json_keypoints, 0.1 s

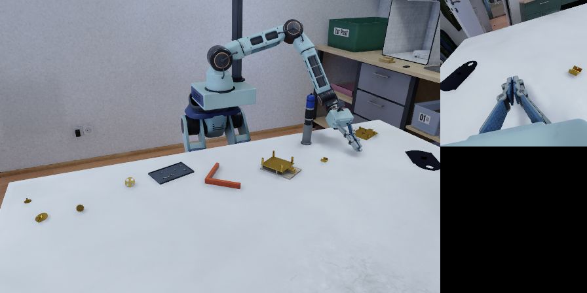R 550 410 38, 88 -5 -47, -4 -100 2, 2. Base. Camera 1584 -582 663, -85 32 -43, 35 94 -1
{"arm": {"points": [444.3, 415.6, 94.0, 550.7, 420.7, 37.6, 549.7, 399.0, 38.1]}, "base": [0.0, 0.0, 0.000]}

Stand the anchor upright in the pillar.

{"arm": {"points": [444.5, 415.9, 104.0, 550.7, 419.9, 47.5, 549.8, 399.9, 48.0]}}
